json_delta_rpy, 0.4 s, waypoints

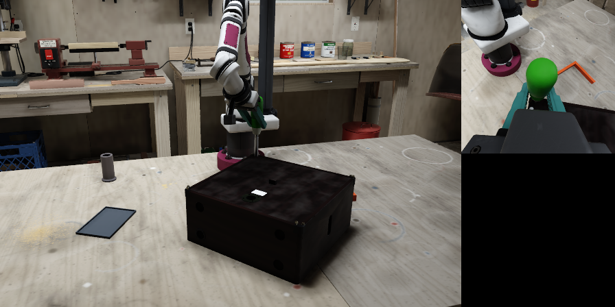R 267 -32 236, -50 50 -70, 71 71 0, 29. Camera 1333 -389 553, -91 24 -34, 26 97 0

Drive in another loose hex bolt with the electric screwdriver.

{"arm": {"position": {"x": -0.3, "y": -0.2, "z": -2.1}, "rotation": {"roll": -0.3, "pitch": -0.2, "yaw": 0.1}, "grip": 0.00}}
